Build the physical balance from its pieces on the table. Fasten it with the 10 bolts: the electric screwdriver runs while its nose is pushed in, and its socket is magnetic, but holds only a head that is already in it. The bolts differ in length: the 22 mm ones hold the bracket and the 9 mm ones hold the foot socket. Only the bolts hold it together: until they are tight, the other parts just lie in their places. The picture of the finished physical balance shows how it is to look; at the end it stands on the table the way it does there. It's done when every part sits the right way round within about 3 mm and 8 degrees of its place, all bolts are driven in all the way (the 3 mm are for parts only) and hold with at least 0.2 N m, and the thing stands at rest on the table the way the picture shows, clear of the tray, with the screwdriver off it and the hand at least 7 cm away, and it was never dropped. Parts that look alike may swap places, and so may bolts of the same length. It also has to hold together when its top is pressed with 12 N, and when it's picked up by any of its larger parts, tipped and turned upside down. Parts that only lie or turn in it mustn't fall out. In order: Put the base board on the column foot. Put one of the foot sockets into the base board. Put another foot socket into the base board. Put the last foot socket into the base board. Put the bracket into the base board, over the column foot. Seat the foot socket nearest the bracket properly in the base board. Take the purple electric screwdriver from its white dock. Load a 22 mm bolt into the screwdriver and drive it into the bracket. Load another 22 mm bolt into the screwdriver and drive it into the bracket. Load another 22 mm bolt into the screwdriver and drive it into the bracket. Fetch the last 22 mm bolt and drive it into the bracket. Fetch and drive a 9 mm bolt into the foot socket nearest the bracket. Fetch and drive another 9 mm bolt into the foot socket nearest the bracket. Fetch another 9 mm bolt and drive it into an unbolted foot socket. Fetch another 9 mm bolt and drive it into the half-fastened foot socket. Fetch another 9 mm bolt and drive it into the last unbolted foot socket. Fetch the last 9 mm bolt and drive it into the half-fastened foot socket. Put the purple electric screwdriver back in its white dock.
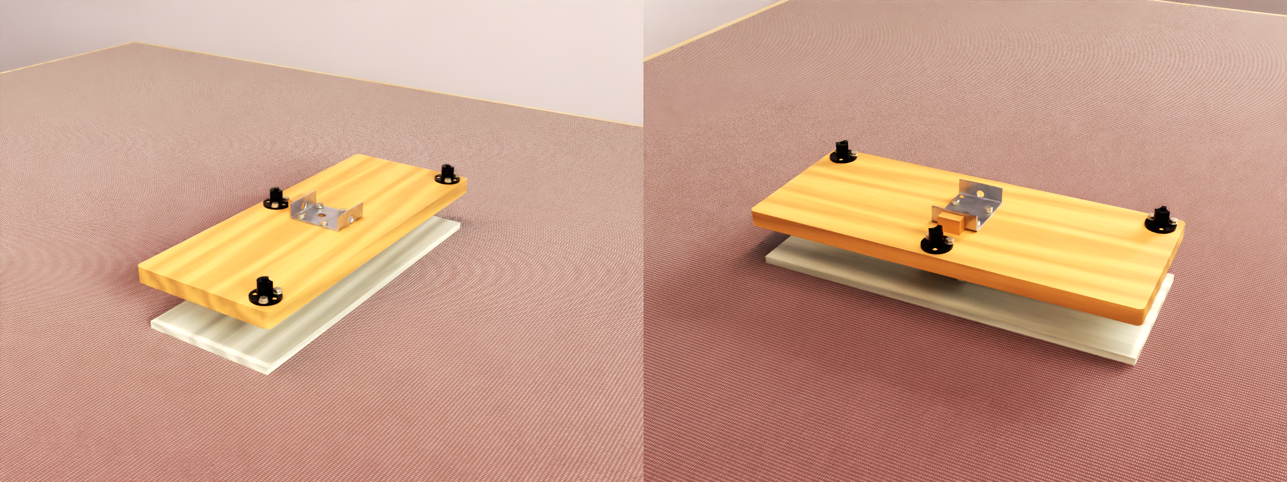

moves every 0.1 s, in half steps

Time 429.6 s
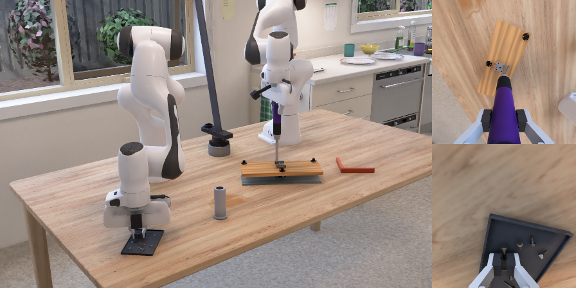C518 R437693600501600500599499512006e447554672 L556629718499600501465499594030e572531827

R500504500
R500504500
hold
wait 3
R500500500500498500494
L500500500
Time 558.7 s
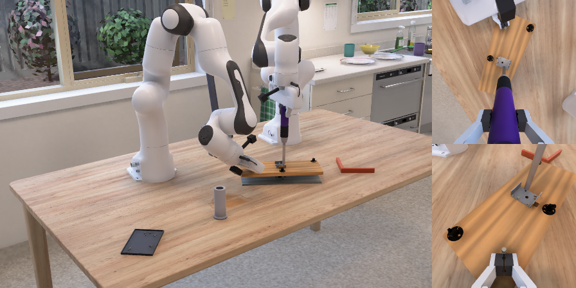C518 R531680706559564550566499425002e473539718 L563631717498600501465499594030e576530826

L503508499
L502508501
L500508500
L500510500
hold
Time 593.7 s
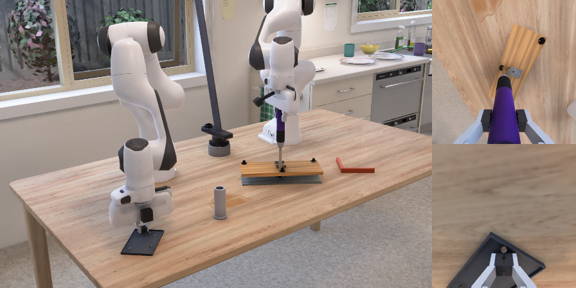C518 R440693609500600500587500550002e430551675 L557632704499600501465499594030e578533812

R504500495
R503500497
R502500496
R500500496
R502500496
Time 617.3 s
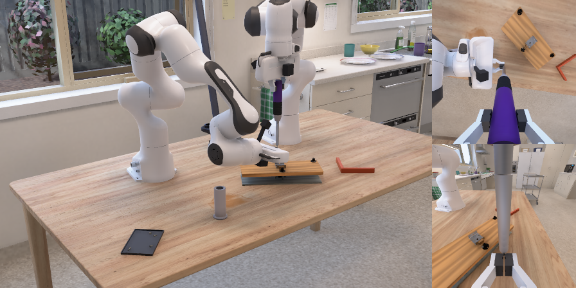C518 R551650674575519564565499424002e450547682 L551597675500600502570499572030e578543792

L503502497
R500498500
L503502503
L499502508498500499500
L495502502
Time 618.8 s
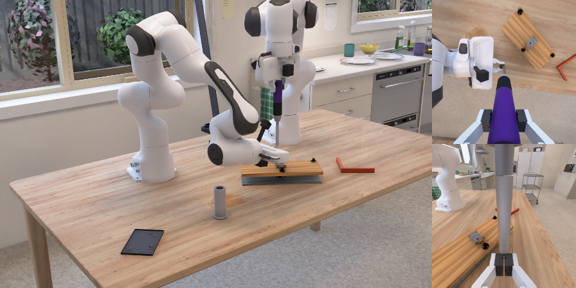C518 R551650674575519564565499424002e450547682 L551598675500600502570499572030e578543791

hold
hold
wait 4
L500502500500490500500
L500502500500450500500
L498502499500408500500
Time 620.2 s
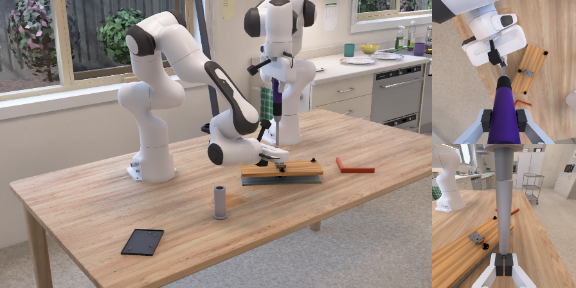C518 R551650674575519564565499424002e450547682 L550598674499600501459499591030e576542792

L499498497500400500500
L500498500498440499500
hold
L500498500
L501500498500500500500
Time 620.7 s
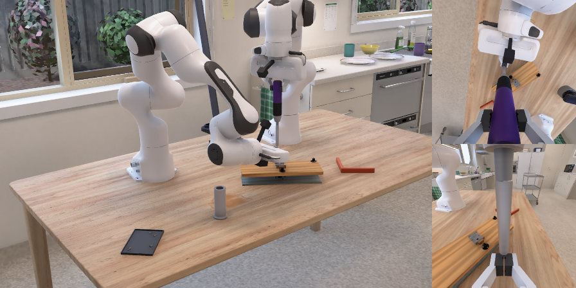C518 R551650674575519564565499424001e450547682 L550598674499600500422499562030e575542793

hold
L500498500
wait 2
R500500500500500500515
R500500500500500500509
hold
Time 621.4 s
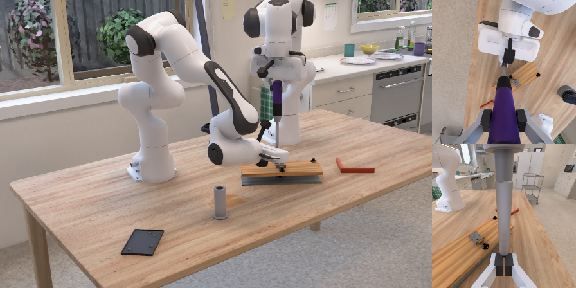C518 R551650674575519564565499424008e450547682 L550598674500600500422499562030e575542792

hold
hold
hold
R497502497
R492504494
R489506491
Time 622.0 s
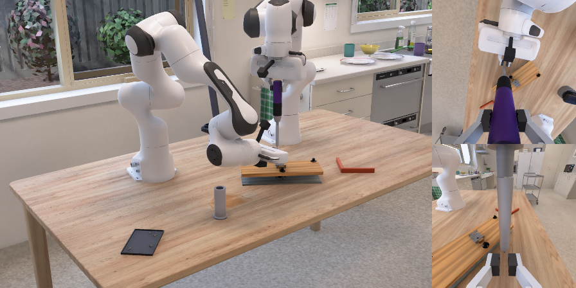C518 R550650673575519564565499424010e450547682 L550598674499600500422500562030e575542792

R489506491
R492506492
hold
hold
hold
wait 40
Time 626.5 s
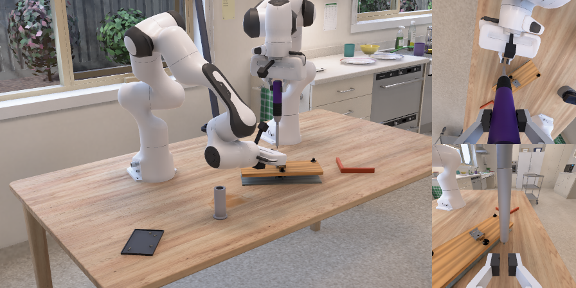C518 R549651672575519564565499424010e449548681 L550598674499600500422500562030e575542792

R489498491 L502504510500504500500
R475494478497500501500 L506510520500510500500
R453492462492500508500 L512526536500518500500
R437492450487500514496 L519544550500524500500
R426488441485500520500 L522556560500530500500
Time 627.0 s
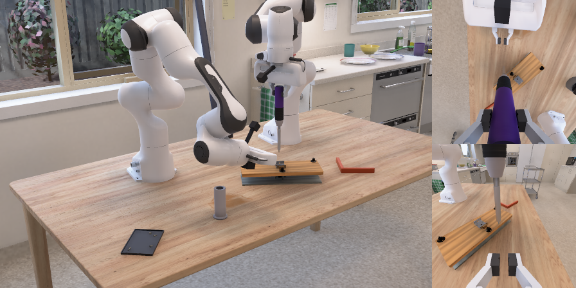C518 R538650663573528562565498424008e447544685 L554606683500600500432500573030e577538799

R422486439484500521500 L524558565502532501500
R420486438482500521500 L525558568502532501500
R418488439482498521500 L528558569500532500500
R418494437482498521500 L523554563500530500500
R418500437482500521500 L518550554503528499500
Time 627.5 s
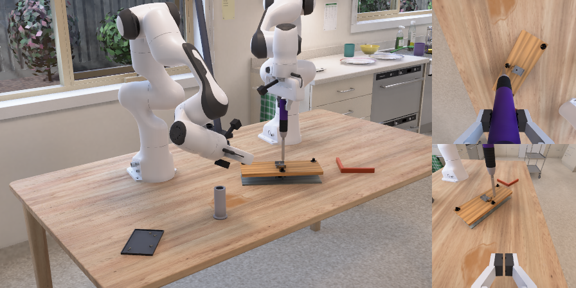C518 R517647647566550556565499424002e443538695 L560621700499600500457500590030e578533813

R418508437484500521500 L512540536503520499500
R419512436483500523500 L507532518500512500500
R419518436481500522500 L504524506500506500500
R418522437481500522500 L501520503
R418526437482500521500 L500510500
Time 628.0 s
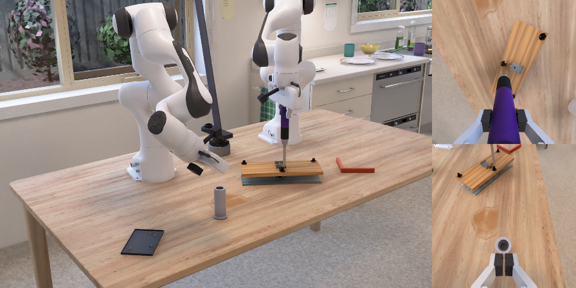C518 R497650632556568547565499424002e440537695 L561629704499600501465499594030e578533814

R420530438482500521500
R420534438481500522500e481510478
R422538439481500522500
R422542439482500521500
R422544439482500521500
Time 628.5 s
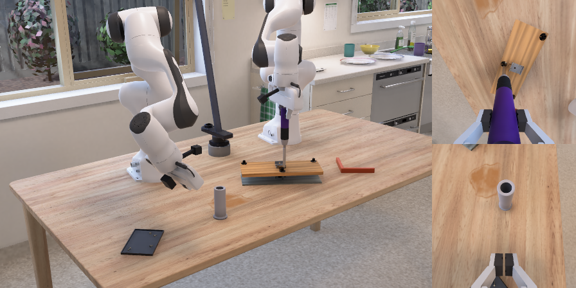C518 R474660614540585534565500424002e436541689 L561629704499600500465499594030e578533814

R422544439481500522500
R424544440480500522500
R426544441479500522500
R425544443481502522500
R427542442481502522500
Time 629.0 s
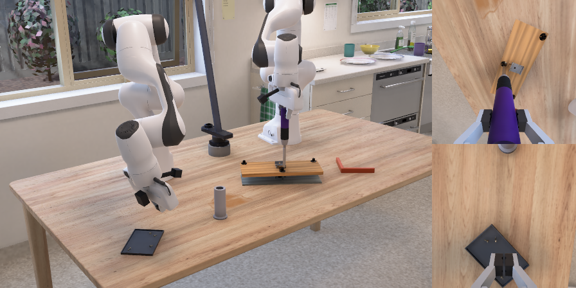C518 R453671599523595519565500424002e433546681 L561629704499600500465499594030e578533814

R425544443481500522500
R423544442479500522500
R420544443480500522500
R431546448482500521500e492536464
R445548456486500518500
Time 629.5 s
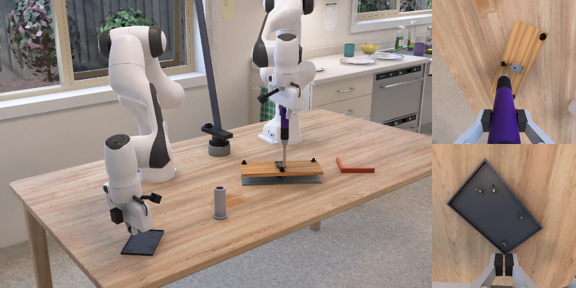C518 R434682584505600504565500424002e431554672 L561629704499600500465499594030e578533814

R464542469488500512500
R481532483
R494526493497500503500
R501524498
R502516501497500501500
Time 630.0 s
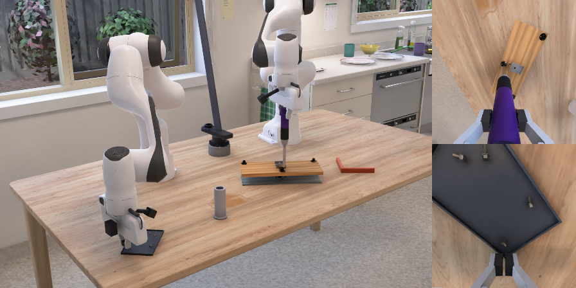C518 R430690581501600500565500424002e431560666 L561629704499600501465499594030e578533814

hold
hold
hold
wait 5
R500506500 L500502500
R500512500 L502508501
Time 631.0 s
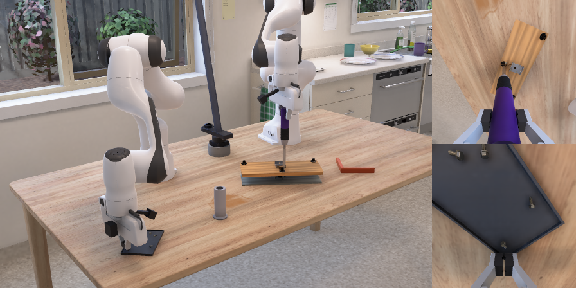C518 R430691581501600499565499424002e431560666 L561630704499600500465499594030e578533814

R500512500 L502510501
R500508500 L502506501
R500504500 L501508503
R499504502 L501510503
hold
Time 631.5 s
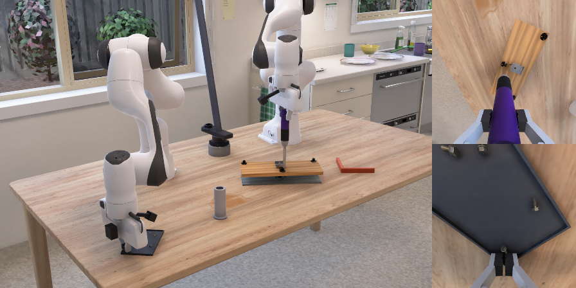C518 R430693581501600499565499424003e431562665 L561630704499600500465499594030e578533814

R501502503
R505502504
R505500504
R505500504
hold
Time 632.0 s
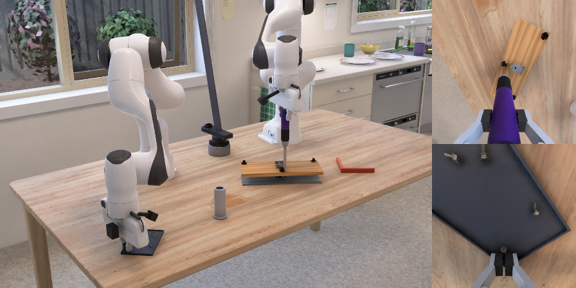C518 R431693582501600499565499424002e431561665 L561631704500600500465500594030e578533814

R504502502
R504502502
R505502502
R507502505 L499506502
R507502505
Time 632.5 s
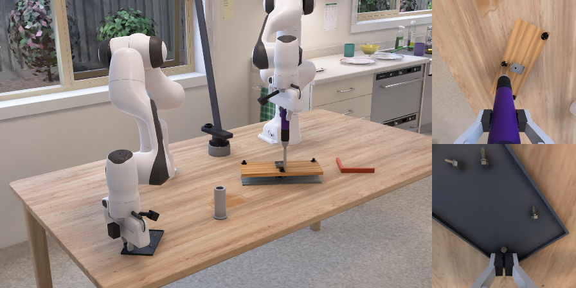C518 R432693583500600499565499424002e432561666 L561631704500600500465500594030e578533814

hold
R505502504
R505502504
R505500504
R504498502
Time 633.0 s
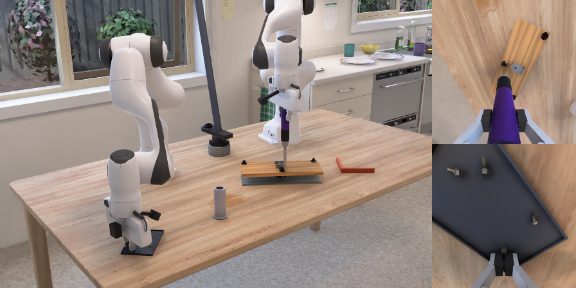C518 R433693584500600499565499424003e432561666 L561631704500600500465500594030e578533813

R504498502
R505500502
hold
R504500502
R503500503
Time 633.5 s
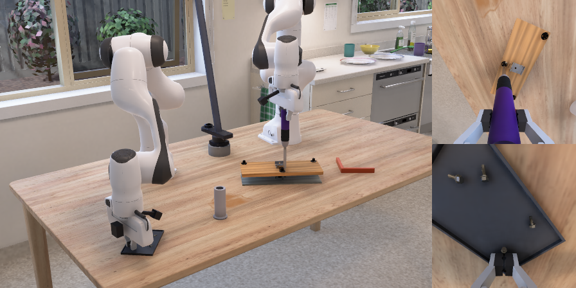C518 R434693584501600499565499424003e433560666 L561631704500600500465500594030e578533813

R503500503
R503500503
R503500503
hold
R499498497
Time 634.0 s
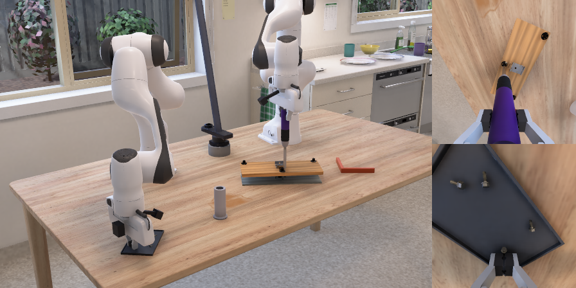C518 R435693585501600499565499424003e433560666 L561631704500600500465500594030e578533813

hold
R499496497500498500500
R499496497500488500500
R499496497500480500500
R499498497500480500500
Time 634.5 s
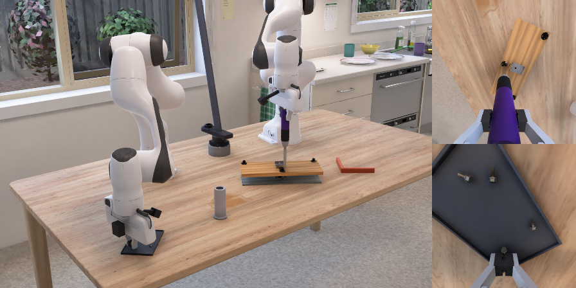C518 R434692584501600500572499431003e432560667 L561631704500600500465500594030e578533813

R499498497500482500505
R499498497500488500500
R500500500
hold
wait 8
L499502502
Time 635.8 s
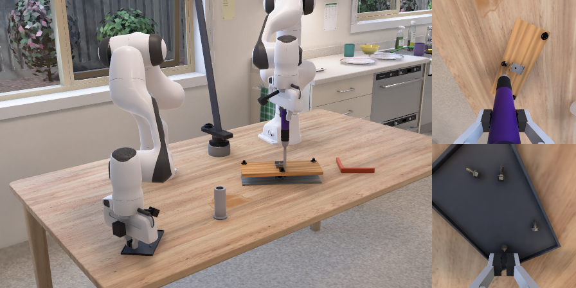C518 R434692584501600500577499436006e432560667 L561631704500600500465500594030e578533813

L499498502
L501496503
hold
hold
L499500502
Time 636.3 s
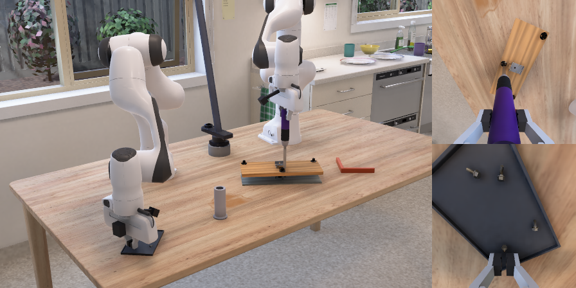C518 R434692584501600500577499436006e432560667 L561630704499600501465499594030e578533814

L497502501
L497504501
hold
L500502500
L500500500
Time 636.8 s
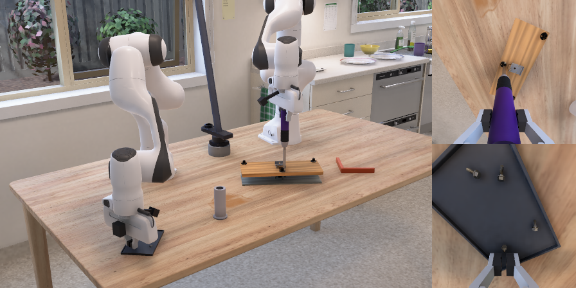C518 R434692584501600500577499436006e432560667 L561632704499600501465499594030e578533813

hold
L500500500
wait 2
L500498500
hold
R498500499
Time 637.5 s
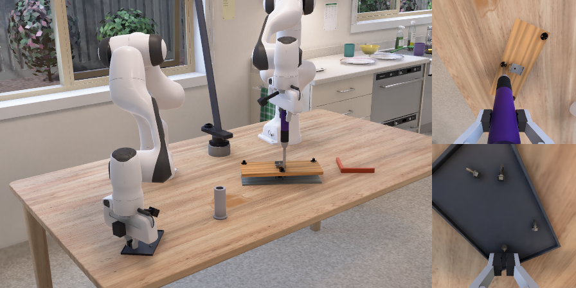C518 R434692584501600500577499436006e432560667 L561632704499600500465499594030e578533813

R498504495500494500500
R498506495500492500500
R499506497
R498504499500498500500
R500506500
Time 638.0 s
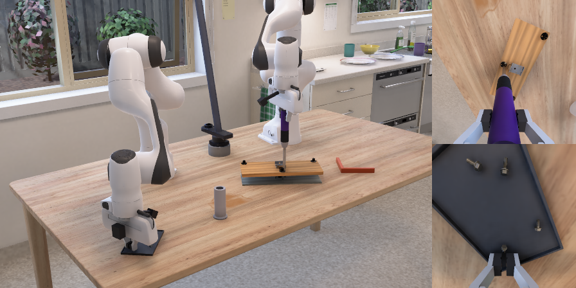C518 R434693583501600500579499439006e431561666 L561632704499600500465499594030e578533813

R500506500
R500504500
R500502500
hold
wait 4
R500502500500500500494
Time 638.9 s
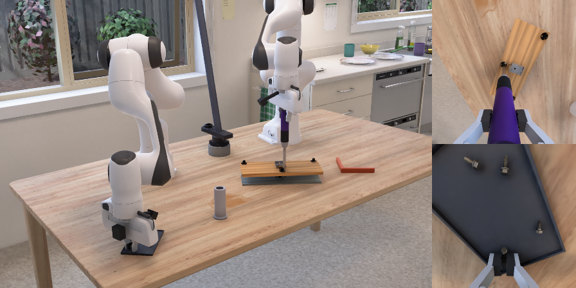C518 R434694583501600500579499439006e431561665 L561632704499600500465499594030e578533813

L500500500
L500502500
hold
L500504500
hold
R500500500
R500494500
R500486500
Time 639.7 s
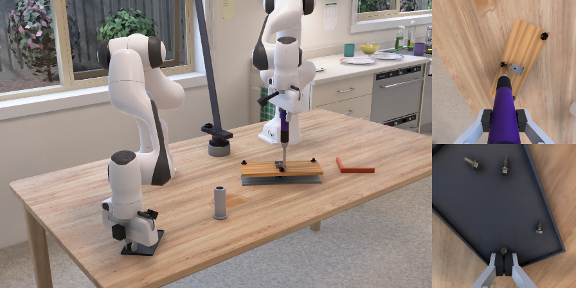C518 R434693583501600500579499439002e431561666 L561632704499600501465499594030e578533813

R500474500
R500472500
R500482500
hold
R499500502
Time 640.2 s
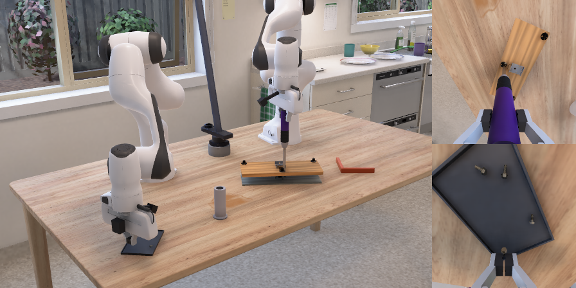C518 R434689583501600500579499439002e431558668 L561632704499600501465499594030e578533813

hold
hold
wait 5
R507494505 L501504503
R515482515 L501502507
R527466532503502497500
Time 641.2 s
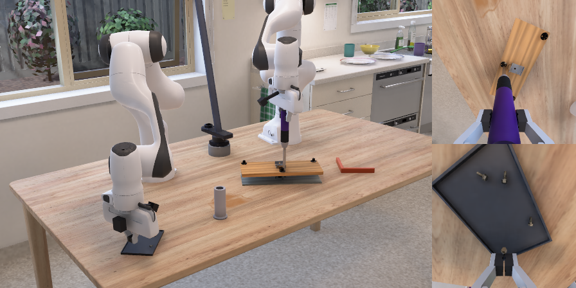C518 R435687585501600500579499439002e432557669 L561632704499600500465500594030e578533814

R540452548508502492500 L500502504503500499500
R549450561512502488500 L501502498
R556452571513504486500 L501502492
R560460577515504487500 L500502489
R561462580515504487500 L501502492
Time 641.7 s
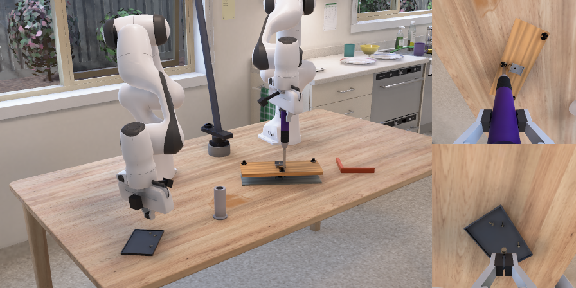C518 R448675601510599507577497436002e434545682 L561632703499600502465498594030e578533812

R562466582515502487500 L498502499
R564464583513502486500 L494502504
R566464582515504487500 L493502506
R567466580515504487500
R566468582515502487500 L502502501
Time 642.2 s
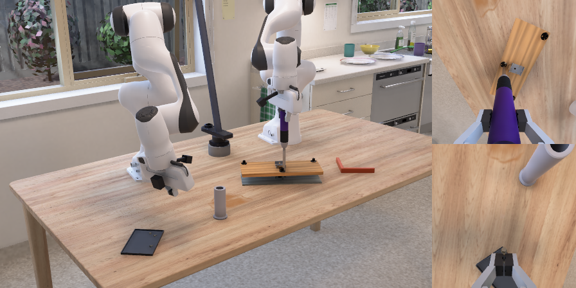C518 R465666622522596518574495433002e439536698 L560632704500600501465499594030e578533813

R566468584514502489500 L511502500
R564468583514502489500 L513502501
R564472583515502487500
R564476583515504487500
R568484583515504487500 L497502501
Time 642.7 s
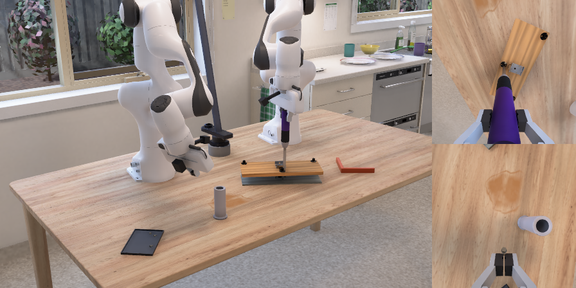C518 R482658644533590527572495430002e443531714 L562632704498600501465499594030e579533813

R568492583515502487500 L496504500
R566498584515502487500 L496506500
R566504584515502487500 L500508500
R568512583515502487500 L500508500
R568518583515502487500 L500510500
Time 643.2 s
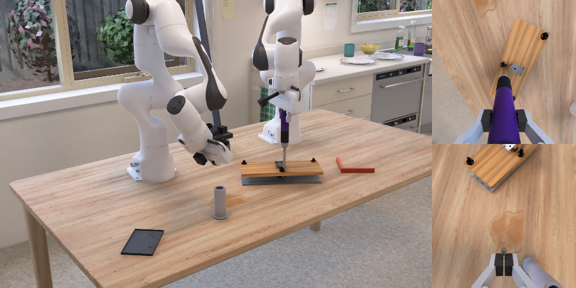C518 R500659666543582537569496428002e446531722 L561632704499600501465499594030e578533813

R566520584514502489500
R564520583514504489500
R566522584515502487500 L502508501
R566522582515502487500
R567524580514502489500
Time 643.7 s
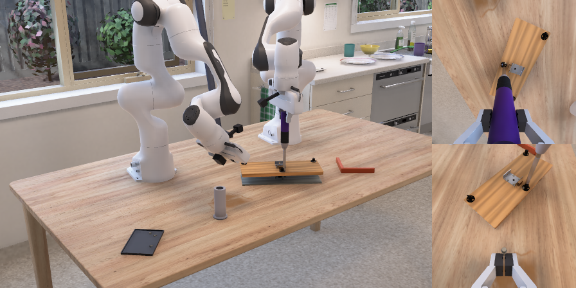C518 R517664687553572545567498426002e450531720 L561633704499600501465499594030e578533812

R562532571512502488500 L499508502
R556548562511502490500e534526414
R543554545510502493500 L499504502
R529548528506502496500 L502498501
R515536515 L502498501
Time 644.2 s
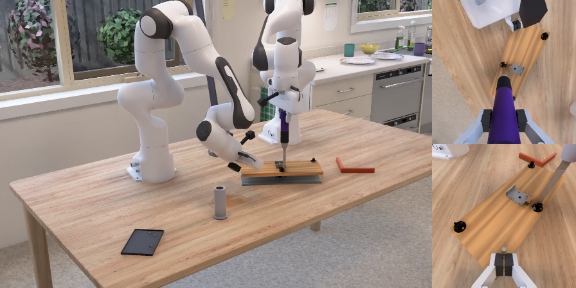C518 R530675701558564550566499425002e458538701 L561632704499600501465499594030e578533813

R506522507
R505510504 L500502500
R503506503
R501506503
hold
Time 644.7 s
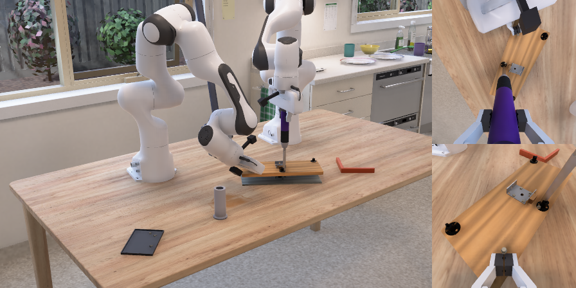C518 R531679703558564550566499425002e460541696 L561632704499600501465499594030e578533813

R502502501
R502502501
hold
R500502500
R500504500
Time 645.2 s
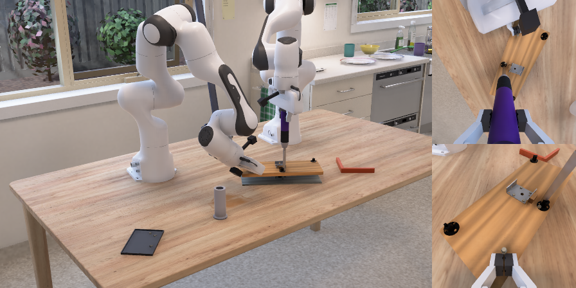C518 R531680703558564550566499425002e461541696 L561632704499600501465499594030e578533813

hold
hold
hold
hold
hold
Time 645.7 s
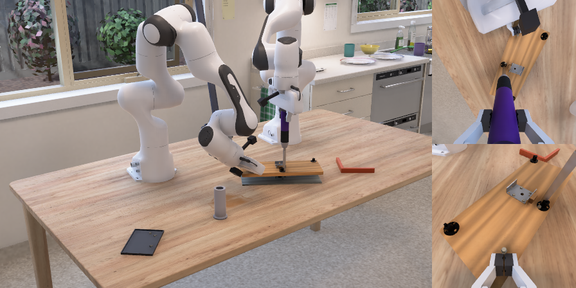C518 R531680703558564550566499425002e461541695 L561632704499600501465499594030e578533813

hold
hold
hold
hold
L502504501
